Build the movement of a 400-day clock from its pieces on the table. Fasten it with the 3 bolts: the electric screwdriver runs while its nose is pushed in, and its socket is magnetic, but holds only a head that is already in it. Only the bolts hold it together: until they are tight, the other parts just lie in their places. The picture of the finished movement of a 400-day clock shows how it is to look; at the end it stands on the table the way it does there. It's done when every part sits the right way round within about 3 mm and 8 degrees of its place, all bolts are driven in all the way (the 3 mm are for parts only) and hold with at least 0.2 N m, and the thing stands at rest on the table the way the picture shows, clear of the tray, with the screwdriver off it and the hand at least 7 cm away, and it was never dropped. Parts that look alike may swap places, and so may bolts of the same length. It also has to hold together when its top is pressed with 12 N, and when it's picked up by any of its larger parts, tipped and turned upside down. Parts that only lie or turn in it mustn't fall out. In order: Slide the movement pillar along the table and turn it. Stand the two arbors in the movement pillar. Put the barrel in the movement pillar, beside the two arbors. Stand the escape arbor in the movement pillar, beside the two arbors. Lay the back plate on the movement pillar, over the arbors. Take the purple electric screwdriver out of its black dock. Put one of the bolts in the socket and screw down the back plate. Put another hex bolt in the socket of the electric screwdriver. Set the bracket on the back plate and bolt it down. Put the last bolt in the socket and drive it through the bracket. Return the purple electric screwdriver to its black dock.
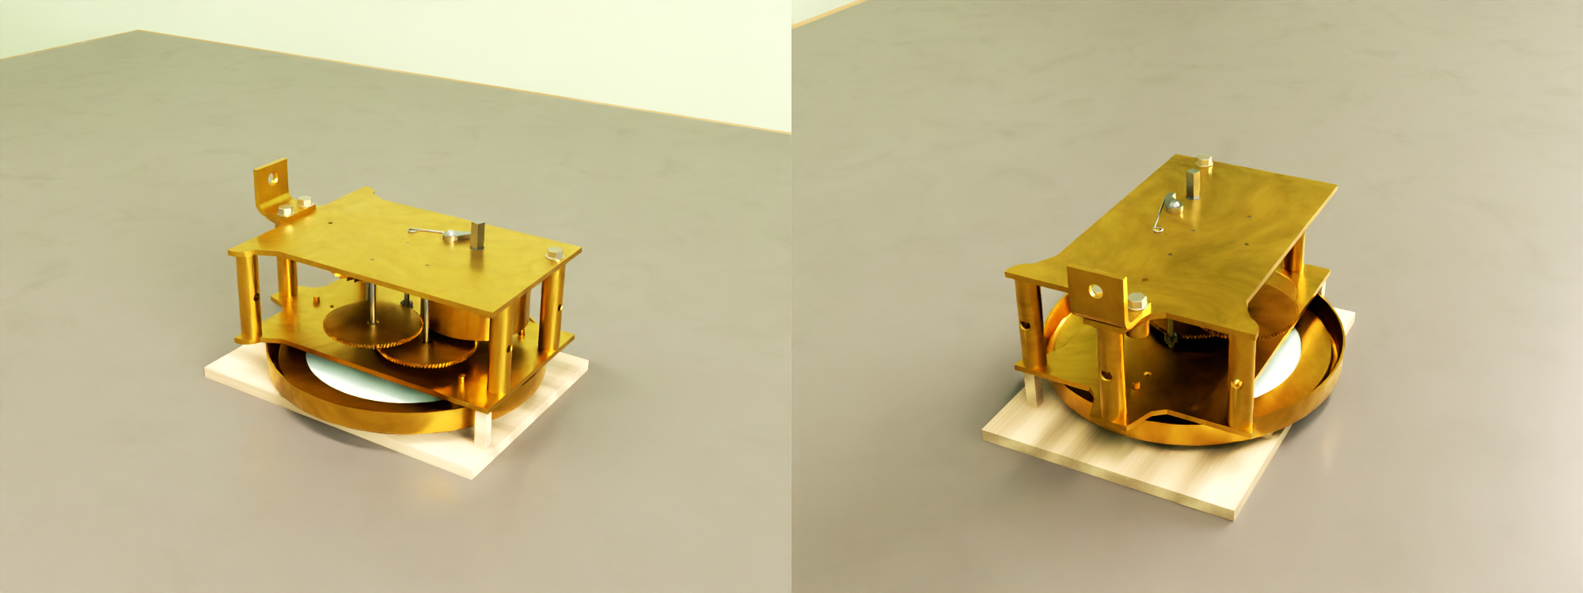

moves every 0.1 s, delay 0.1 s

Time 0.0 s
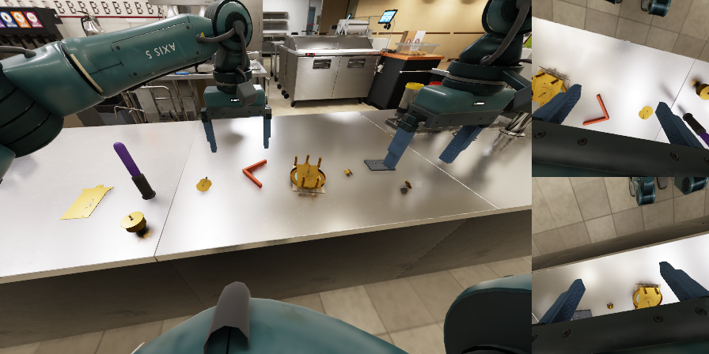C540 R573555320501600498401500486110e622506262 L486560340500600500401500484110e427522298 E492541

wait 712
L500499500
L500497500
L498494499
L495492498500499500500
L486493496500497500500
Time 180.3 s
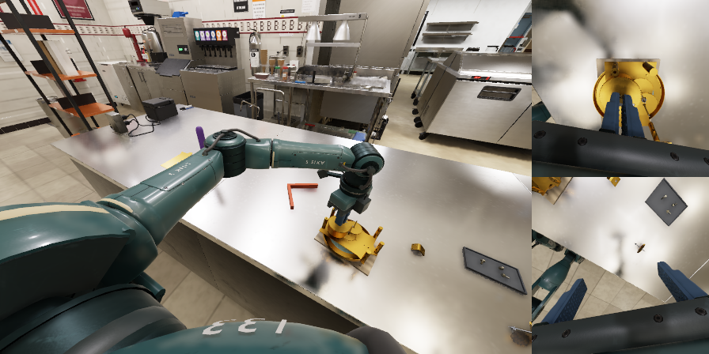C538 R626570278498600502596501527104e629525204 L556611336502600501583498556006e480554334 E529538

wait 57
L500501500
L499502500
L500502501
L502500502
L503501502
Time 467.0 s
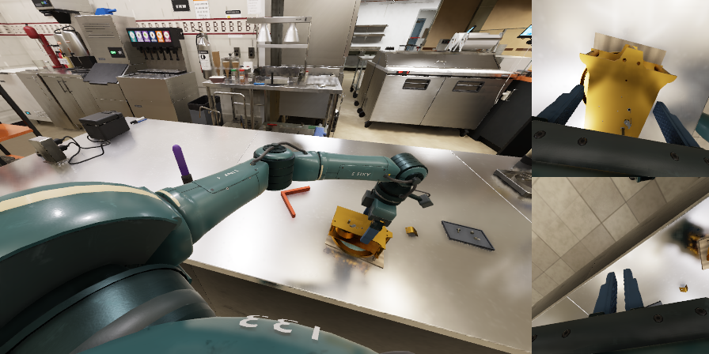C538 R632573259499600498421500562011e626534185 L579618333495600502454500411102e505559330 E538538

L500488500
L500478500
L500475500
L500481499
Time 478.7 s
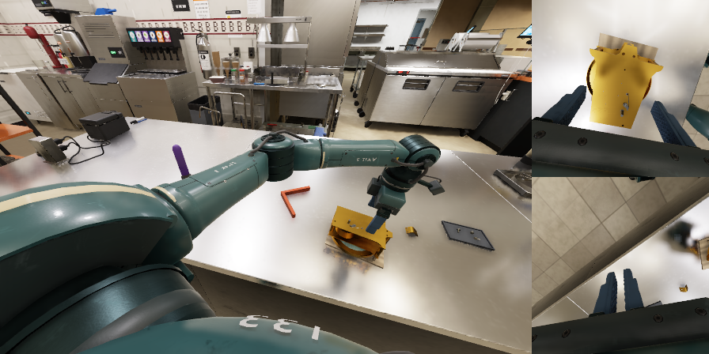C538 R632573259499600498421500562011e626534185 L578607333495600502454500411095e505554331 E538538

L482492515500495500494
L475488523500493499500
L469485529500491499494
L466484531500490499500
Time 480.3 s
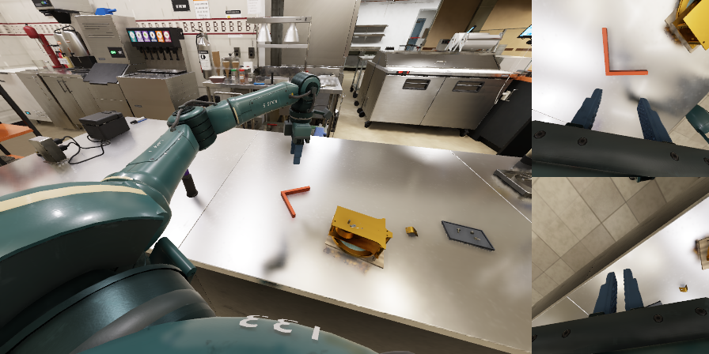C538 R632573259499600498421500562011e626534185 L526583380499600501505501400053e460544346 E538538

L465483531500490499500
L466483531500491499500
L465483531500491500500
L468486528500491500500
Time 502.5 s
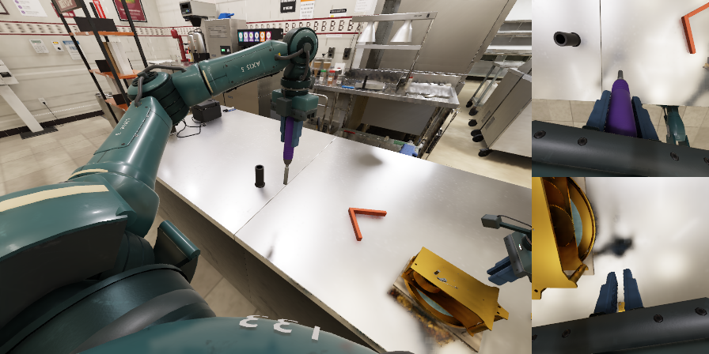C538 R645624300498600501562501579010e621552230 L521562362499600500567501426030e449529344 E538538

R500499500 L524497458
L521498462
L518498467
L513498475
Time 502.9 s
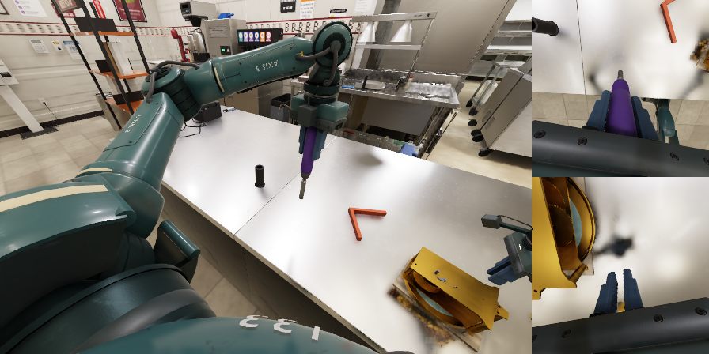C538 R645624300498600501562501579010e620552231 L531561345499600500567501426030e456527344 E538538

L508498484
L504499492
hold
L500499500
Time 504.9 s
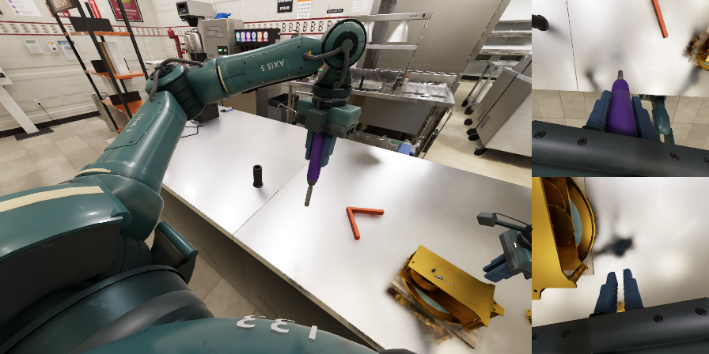C538 R642624304498600501559501581010e620552234 L531561340499600500569500428030e457526342 E536538

E386500
E378500
E388500
E414500
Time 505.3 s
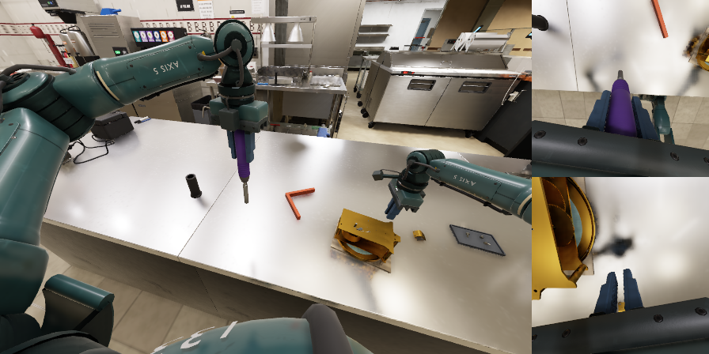C538 R598624357498600500520501598010e607552284 L481561342500600500593500464030e413526313 E511538

hold
hold
hold
hold
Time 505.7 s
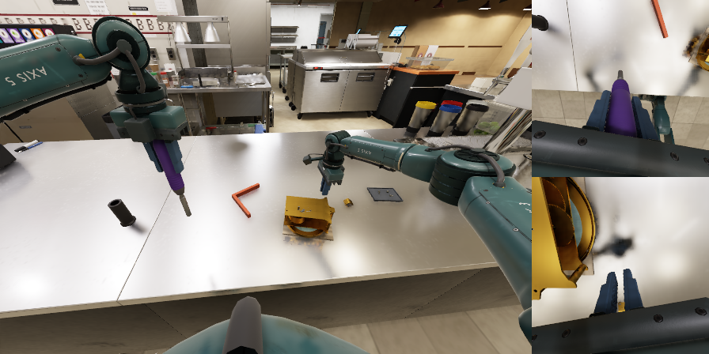C538 R557624379498600499491501600010e587552312 L450561331500600500600500493030e393526284 E495538

hold
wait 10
B500497500
B500493500
B500489500
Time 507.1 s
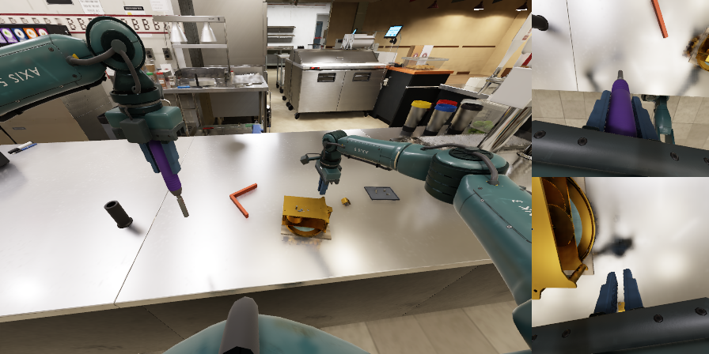C538 R556624379498600499490501599010e587552313 L449561331500600500600500493030e393526283 E494538

B500485500
B500482500
B499478500
B499475500
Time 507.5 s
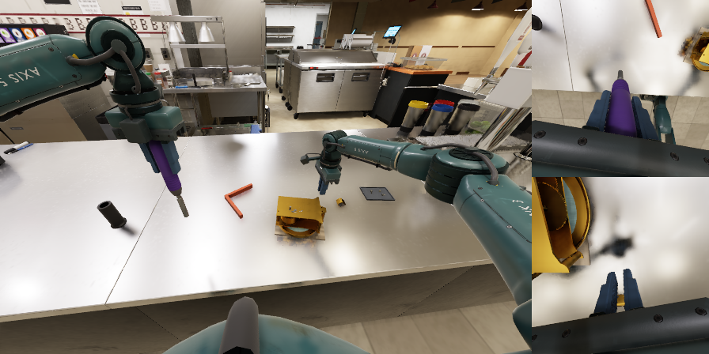C538 R556624379498600499490501599010e587552313 L449561331500600500600500493030e393526283 E494538

B500472501
B500470501
B499467500
B499465500
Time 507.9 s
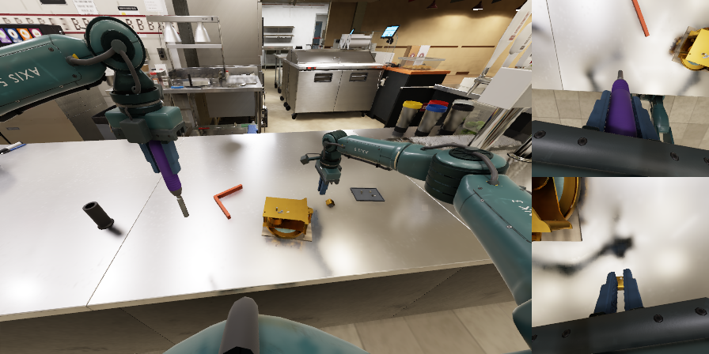C538 R556624379498600499490501599010e587552312 L449561331500600500600500493030e393526283 E494538

B500464500
B500463500
R500500500 B499462500
B499462501
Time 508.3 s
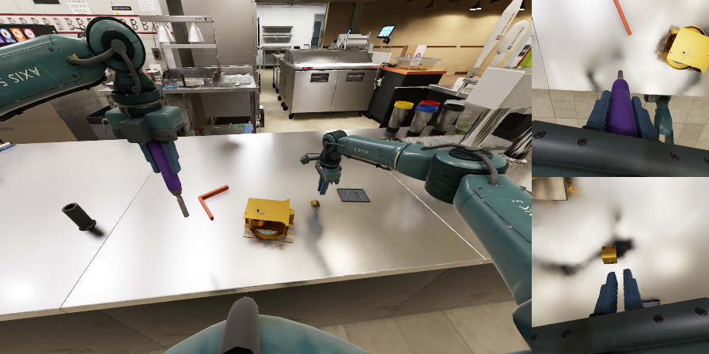C538 R556624379498600499490501599010e587552312 L449561331500600500600500493030e393526283 E494538

B499463501
B500463500
B500464500
B500465500
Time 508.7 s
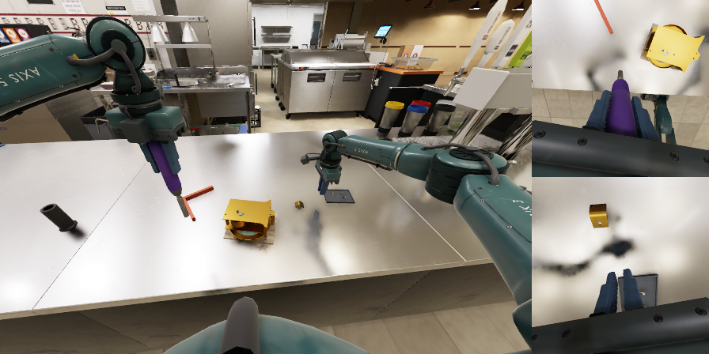C538 R556624379498600499490501599010e587552312 L449561331500600500600500493030e393526283 E494538

B499467501
B499469501
B499471500
B500474500
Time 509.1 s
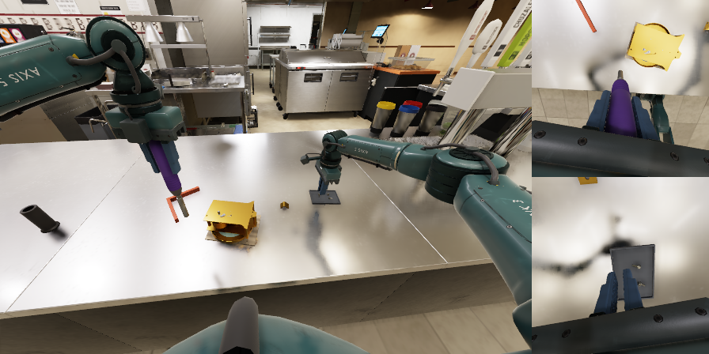C538 R556624379498600499490500599010e587552312 L449561331500600500600500493030e393526283 E494538

B500477500
B500481500
B500485500
B500488500
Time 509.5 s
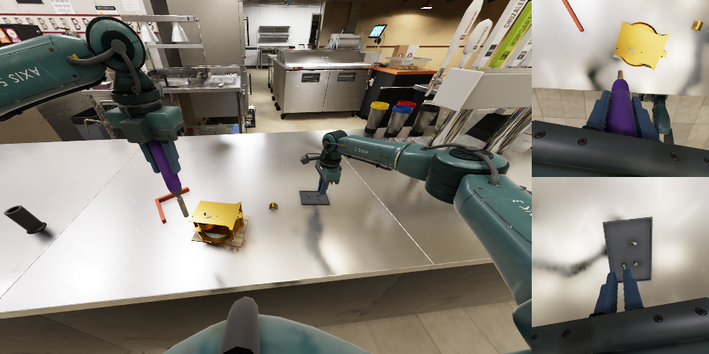C538 R556624379498600499490501599010e587552312 L449561331500600500600500493030e393526283 E494538

B500492500
B500496500
hold
hold
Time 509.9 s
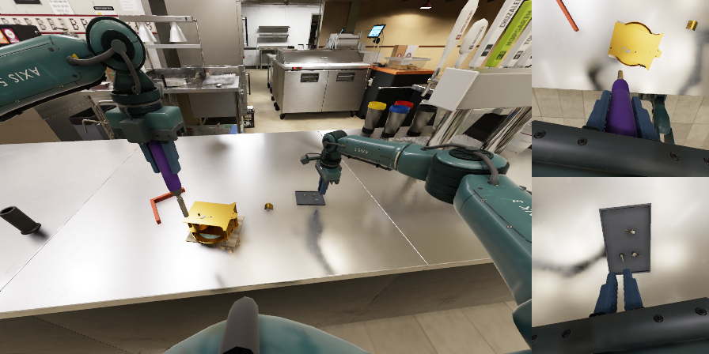C538 R556624379498600499490501599010e587552312 L449561331499600500600500493030e392526283 E494538

hold
hold
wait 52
R500500501500501500500
R500502501500503500500
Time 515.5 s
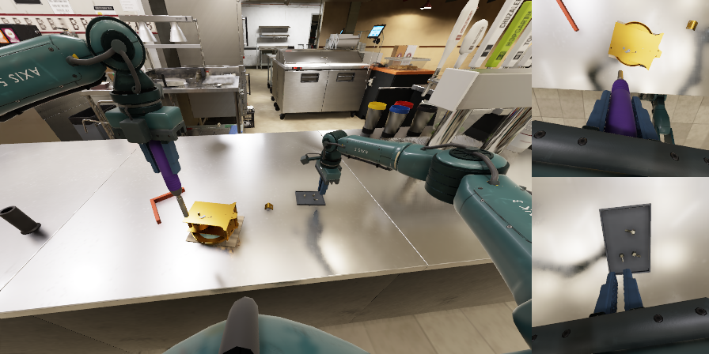C538 R556624379498600499490500600010e587552312 L449561331500600500600500493030e393526283 E494538

R499505502500505500500
R499507503500506500500
R500510503500505500500
R500511502500503500500
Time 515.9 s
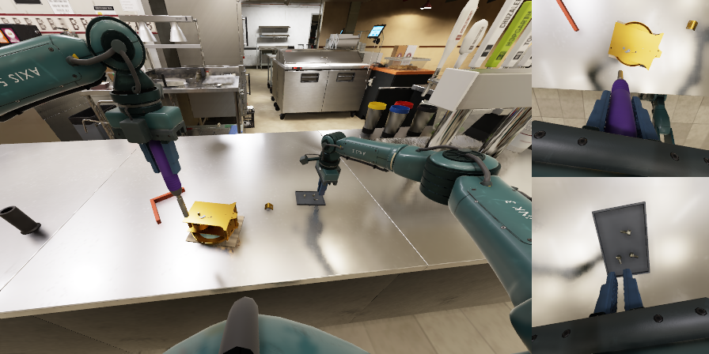C538 R556626380498600499497501600010e585553313 L449561331500600500600500493030e393526283 E494538

R500508501
R499504500
hold
hold
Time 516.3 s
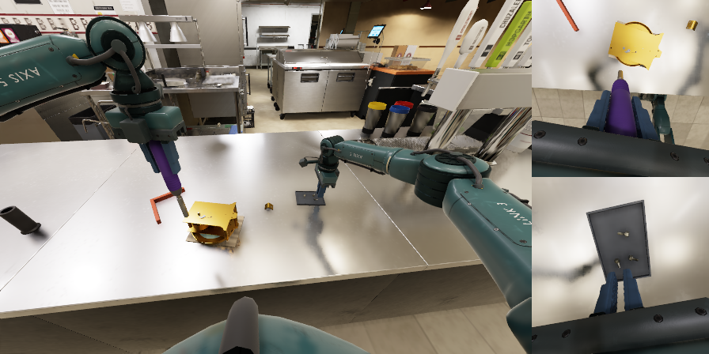C538 R556629381498600499499501600010e584555313 L449561331500600500600500493030e393526283 E494538

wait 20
R502500499
R505499498500499500500
R514499494500497500500
R522499490500495500500
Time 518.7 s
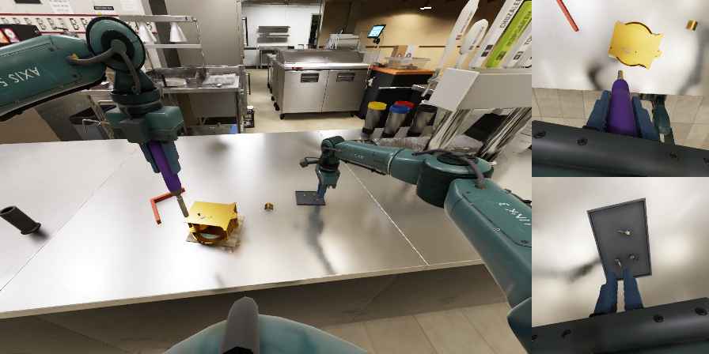C538 R556629380498600499499501600010e585555313 L449561331500600500600500493030e393526283 E494538

R531498486500493500500
R538498483500490500500
R542498481500490500500
R542497479500490500500
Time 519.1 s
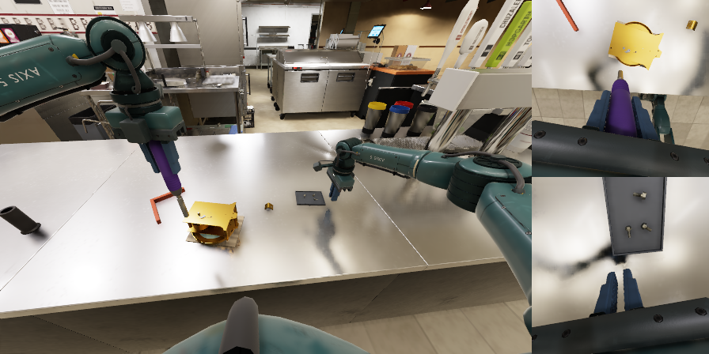C538 R569629375498600499488500599010e597553307 L449561331500600500600500493030e393526283 E494538

R541497479500489500500
R541497479499489500500
R541497479499490500500
R541497479500490500500
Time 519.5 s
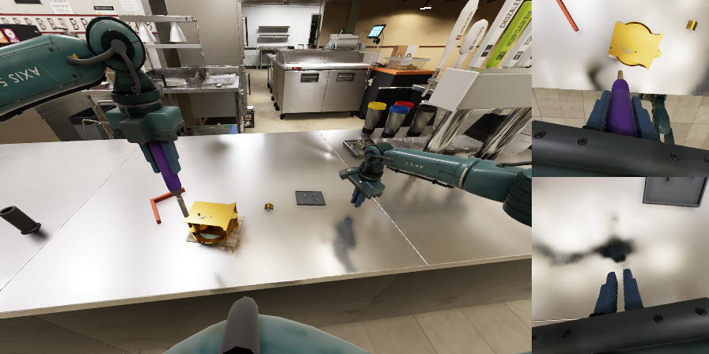C538 R588627366498600499472500596010e611551297 L449561331500600500600500493030e393526283 E494538

R542497479500489500500
R541498479500490500500
R535499482499491500500
R530499485499493500500
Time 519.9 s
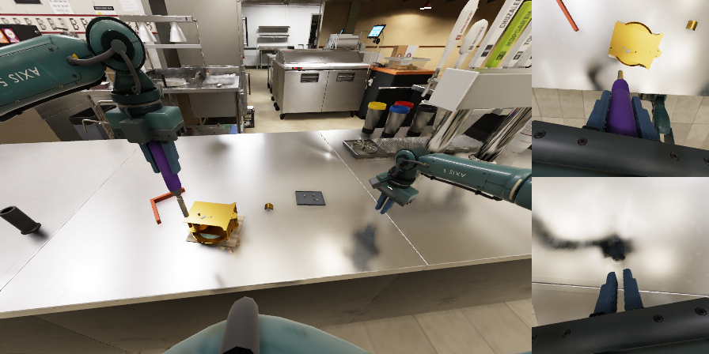C538 R605626357498600499457500590010e621550285 L449561331500600500600500493030e393526283 E494538

R521499490500495500500
R512499495
R504499499500499500500
hold
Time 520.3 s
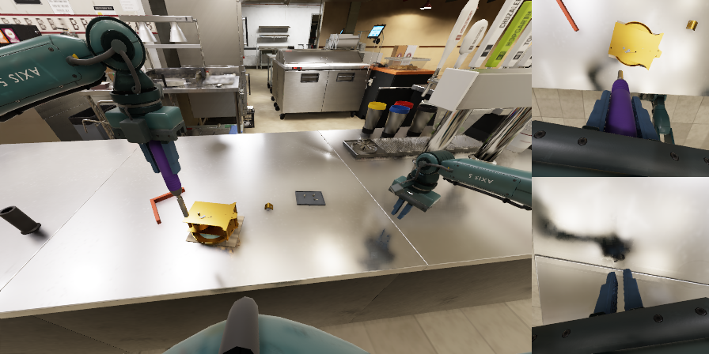C538 R615626352498600499450500587010e625550280 L449561331500600500600500493030e393526283 E494538

hold
hold
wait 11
E492500
E470500
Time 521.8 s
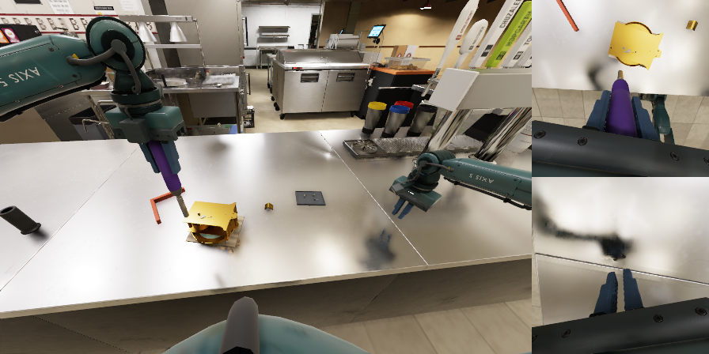C538 R615626352498600499450500586010e625550280 L449561331500600500600500493030e393526283 E494538

E440500
E415500
E406500
E420500
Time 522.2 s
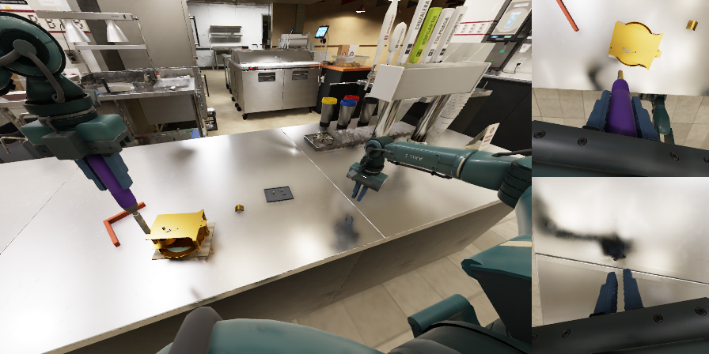C538 R580626377499600498429500571010e608550310 L425561314500600500598500519030e383526253 E479538

E449500
hold
hold
hold
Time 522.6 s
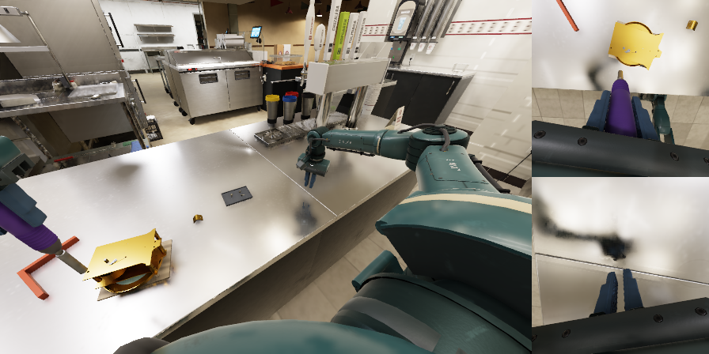C538 R545626391499600498415500553010e587550331 L408561295500600499591500541030e380526226 E466538

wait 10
B500500501
B500500509
B501500523
B501499539
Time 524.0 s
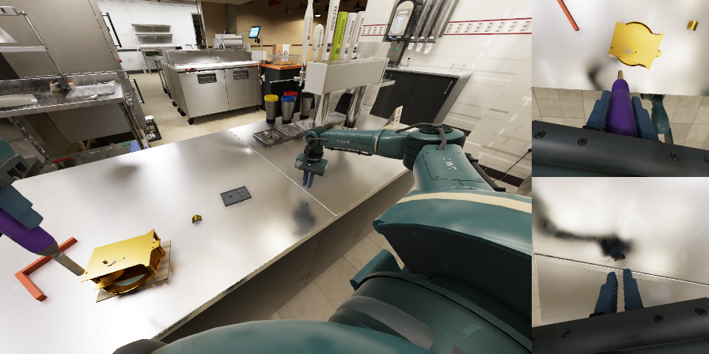C538 R544626391499600498415500553010e587550332 L407561294500600499591500541030e380526225 E466538

B501499553
B501499563
B502499567
B502498568
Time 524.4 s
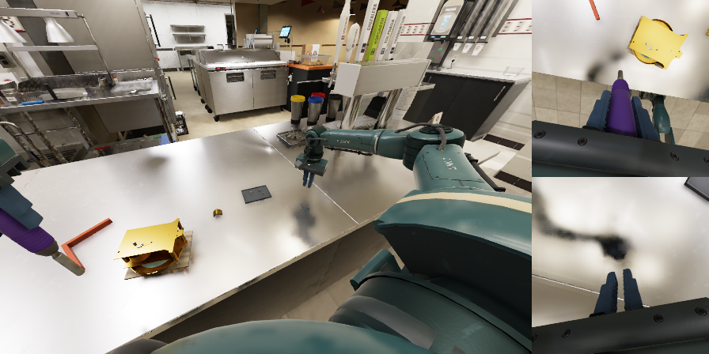C538 R544626391499600498415500553010e587550332 L407561294500600499591500541030e380526225 E466538

R501500500 B502498565
B501499558
B501500546
B501500532
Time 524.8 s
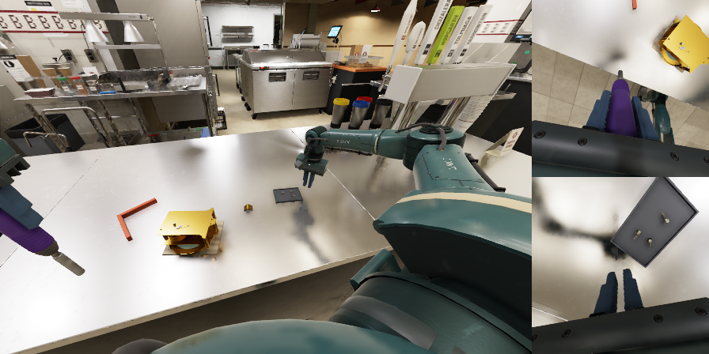C538 R544626391499600498415500553010e587550332 L407561294500600500591500541030e380526225 E466538

B500500516
hold
hold
hold
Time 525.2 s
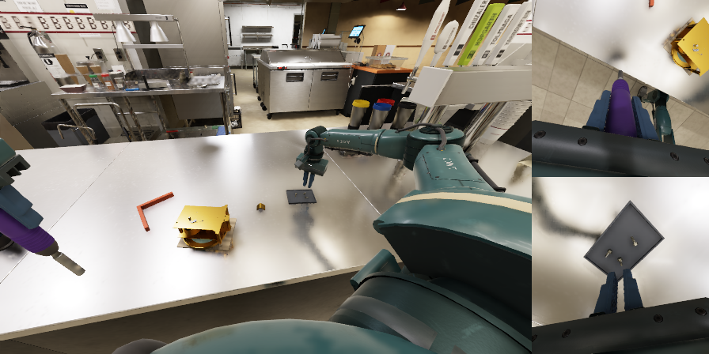C538 R544626391499600498415500553010e587550332 L407561294500600500591500541030e380526225 E466538

hold
hold
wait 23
R500501500
R499503500
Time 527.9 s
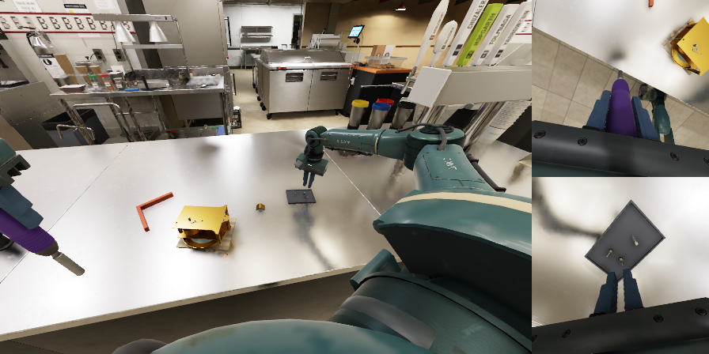C538 R544626391499600498415500553010e587550332 L407561294500600499591500541030e380526225 E466538

R499506501
R499507501
R500506501
R500504500
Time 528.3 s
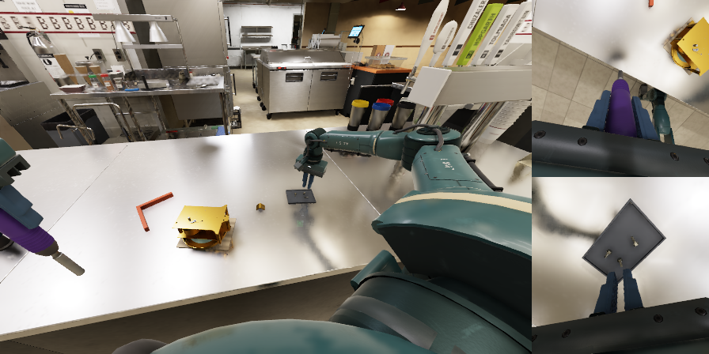C538 R544628391499600498415500553010e586551332 L407561294500600499591500541030e380526225 E466538

R500502500
hold
hold
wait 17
R500500499500502500500
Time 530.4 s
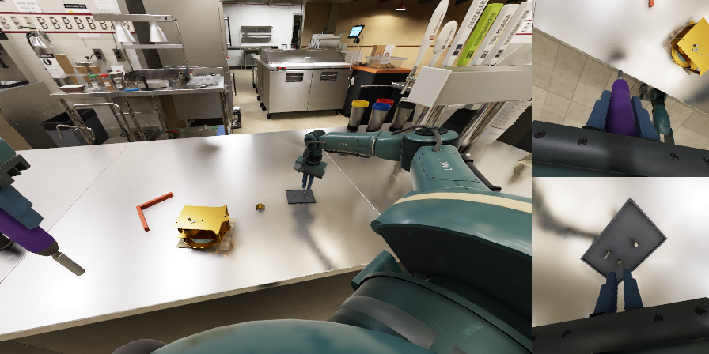C538 R544629392499600498415500553010e586551333 L407561294500600499591500541030e380526225 E466538

R500500498500505500500
R501500496500513500500
R502500494500523500500
R503500491500533500500
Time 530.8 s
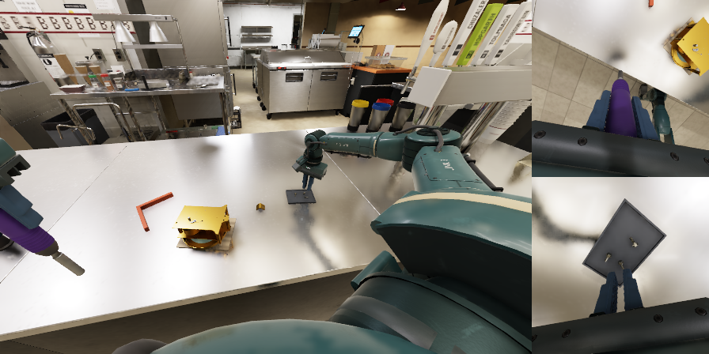C538 R544629390499600498424500564010e586551332 L407561294500600499591500541030e380526225 E466538

R503500488500539500500
R503500488500538500500
R502501490500534500500
R501501493500524500500
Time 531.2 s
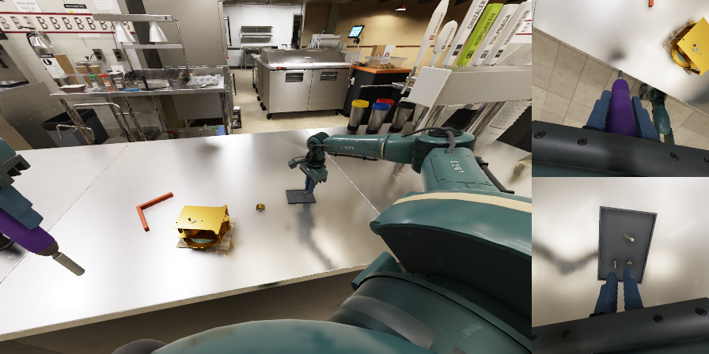C538 R546629386498600499468500595010e590551330 L407561294500600499591500541030e380526225 E466538

R501500496500514500500
R501500498500506500500
hold
hold
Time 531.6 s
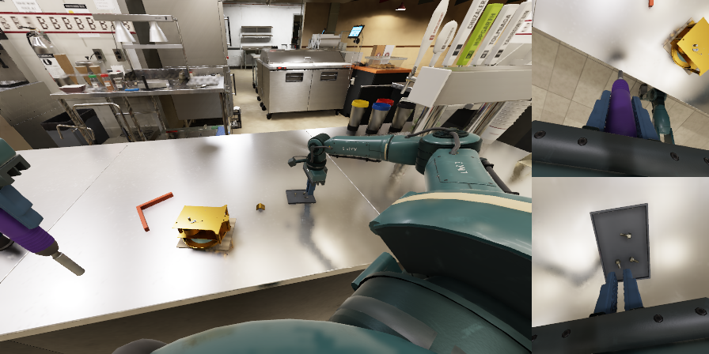C538 R546629384498600500487500599010e592551329 L407561294500600499591500541030e380526225 E466538

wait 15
R500501500
R501503500
R501507499
R501513499
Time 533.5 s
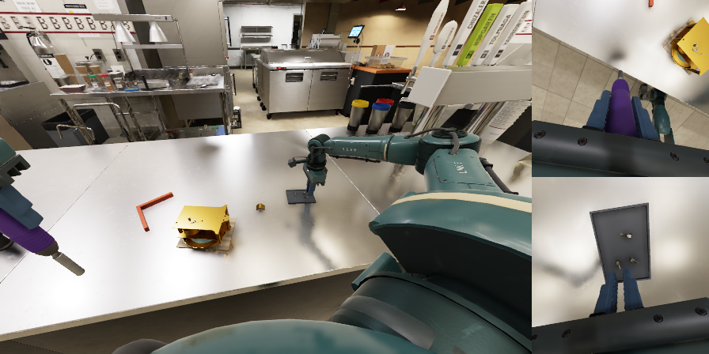C538 R546630384498600499486500599010e592551329 L407561294500600499591500541030e380526225 E466538

R500515499
R500512500
R500508500
R500505500
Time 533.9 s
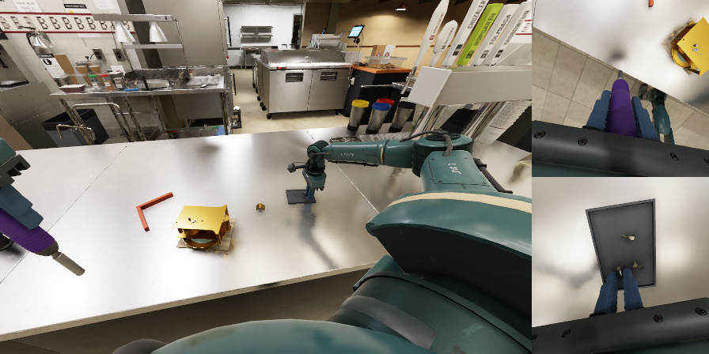C538 R546636384498600499486500599010e591552329 L407561294500600499591500541030e380526225 E466538

hold
R500502499
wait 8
R500503499500500500490
hold
